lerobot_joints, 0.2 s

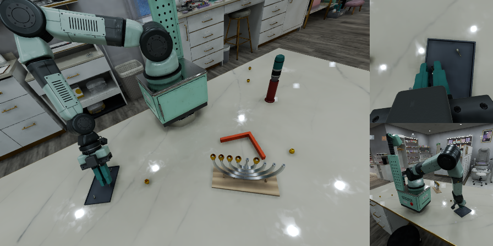R joints 107 63 30 122 -30 -9 -50, 184 -419 797, 52 -12 -85, -22 -97 0, 11. Camera 637 -253 1330, -67 29 -68, 51 84 -15
{"j1.pos": 106.5, "j2.pos": 63.3, "j3.pos": 30.4, "j4.pos": 122.2, "j5.pos": -30.5, "j6.pos": -9.1, "j7.pos": -49.5, "grip.pos": 12}

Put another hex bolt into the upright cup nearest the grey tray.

{"j1.pos": 118.7, "j2.pos": 72.4, "j3.pos": 37.3, "j4.pos": 122.0, "j5.pos": -39.4, "j6.pos": -10.8, "j7.pos": -53.1, "grip.pos": 12}
